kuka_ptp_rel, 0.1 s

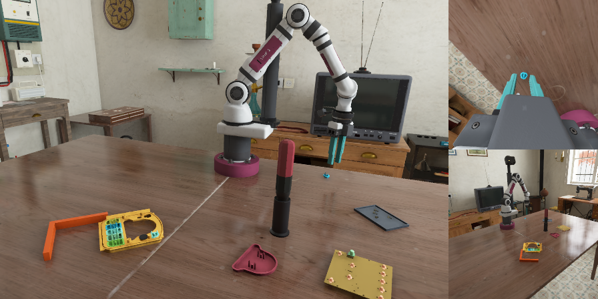R joints -99 31 117 -10 40 36, -53 343 71, 0 -3 -100, 79 -61 2, 27. Camera 1018 343 416, -89 -34 -30, -37 93 2

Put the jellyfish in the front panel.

PTP_REL {A1 -0.05, A2 0.09, A3 0.25, A4 0.22, A5 -0.46, A6 4.29}
